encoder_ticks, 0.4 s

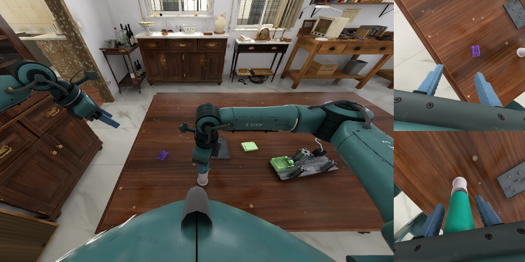R joints 81 22 -91 110 -99 88 19, 367 -27 151, 0 0 -100, 94 -35 0, 59. L joints 74 72 -65 106 -87 76 -12, 481 314 259, 30 -30 -91, -71 -71 0, 60. Torso joints 402. Base. Head 0 45. Camera 111 0 572, 71 0 -71, 0 -100 0
2969,2299,1008,3305,919,3051,2266,59,2885,2872,1310,3257,1060,2911,1906,60,402,0,0,2048,2048,2561

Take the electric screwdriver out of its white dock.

2968,2299,1007,3305,918,3050,2266,19,2885,2872,1310,3257,1060,2911,1906,60,402,0,0,2048,2048,2561
